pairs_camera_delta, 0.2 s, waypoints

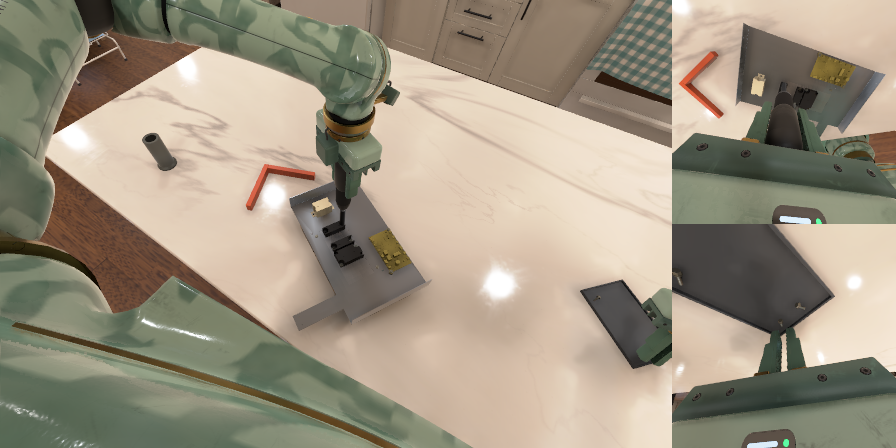R 545 226 534, -16 81 56, 93 32 -20, 9. L 15 -72 537, -2 53 85, 50 74 -45, 34. Base. Head 28 58. Camera 601, 0 -53 -85

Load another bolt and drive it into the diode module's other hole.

R: position x=+0 y=+1 z=+3 grip=+1 | L: position x=+0 y=+1 z=+3 grip=-10 | base forward=+0 left=+0 turn_left=+0.0 | head pan=-0.1 tilt=+0.0
